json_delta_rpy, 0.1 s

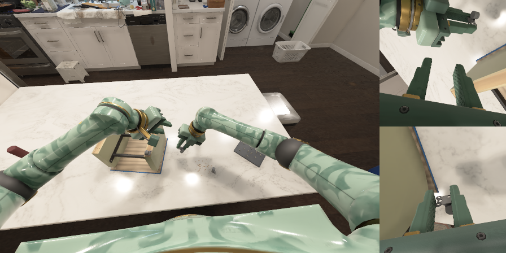R 433 -3 113, -7 50 -86, -19 -86 -48, 22. L 433 53 269, 39 -48 -79, -25 77 -59, 32. Base. Camera 117 -8 678, 60 -6 -79, -11 -99 0

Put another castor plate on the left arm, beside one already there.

{"right": {"position": {"x": 3.0, "y": 4.7, "z": 14.6}, "rotation": {"roll": 3.6, "pitch": 6.3, "yaw": -3.8}, "grip": 0.00}}
